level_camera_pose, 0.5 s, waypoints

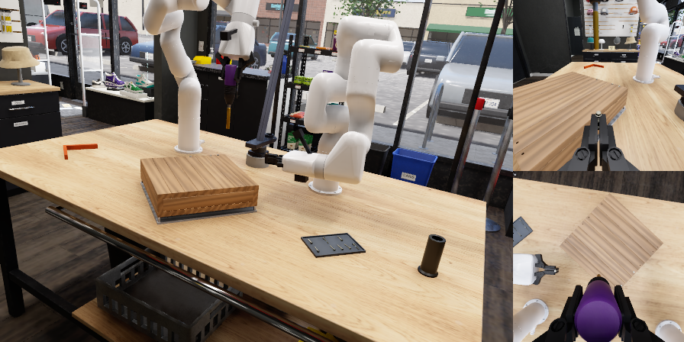R -68 122 1215, -13 93 -34, -93 1 38, 36. L 85 371 1141, -89 8 44, 44 0 90, 2. Camera 522, 3 34 94, 100 -9 0
R483531554487593466407501538036 L521593535411508544544500590002

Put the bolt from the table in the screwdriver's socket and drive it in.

R506533544491593464403501526000 L521593535411508544544500590000
